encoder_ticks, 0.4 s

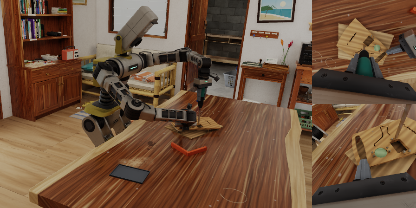R joints 62 24 -74 65 -59 79 -91, 444 -15 46, -41 70 -58, 86 51 0, 0. L joints 103 26 -98 81 -79 90 28, 508 114 193, 1 0 -100, -43 -90 0, 32. Torso joints 345. Base. Camera 888 -1469 669, -37 88 -31, 91 41 6
2749,2323,1212,2789,1375,2945,1009,0,3217,2346,935,2964,1154,3066,2371,32,345,0,0,2048

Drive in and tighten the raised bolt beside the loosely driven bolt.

2749,2322,1211,2788,1373,2945,1009,0,3210,2351,931,2968,1153,3062,2369,0,345,0,0,2048
